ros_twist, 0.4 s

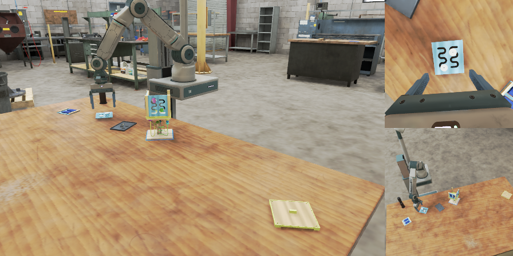R -68 -491 810, 15 -9 -99, -53 -85 0, 100. Base. Camera 1284 -1251 1231, -63 69 -35, 74 68 0

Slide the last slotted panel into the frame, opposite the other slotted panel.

twist: {linear: {x: 0.000, y: 0.001, z: -0.005}, angular: {x: 0.00, y: 0.00, z: 0.00}}
gripper: {position: 0.100}
cmd_vel: {linear: {x: 0.000, y: 0.000}, angular: {z: 0.000}}
